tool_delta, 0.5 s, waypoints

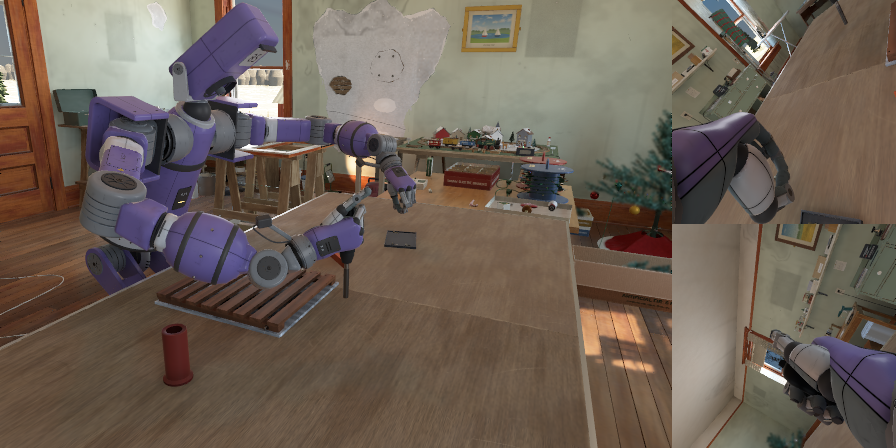R 47 229 888, 38 -34 86, 89 -13 -44, 0, tips 67 95 79, 21 34 77, 6 29 63, -11 27 58. L 201 365 1310, 16 99 -5, -39 11 92, 0, tips 18 -40 106, 19 -52 108, 7 -45 62, -10 -43 56. Base. Camera 1237, 1 29 96, 100 -2 0

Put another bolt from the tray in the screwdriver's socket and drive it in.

R500500500500500500500t497501500i500500496m500502498r500501499 L514488493513485537500t502484490i503515489m500500500r500501501 B500500500
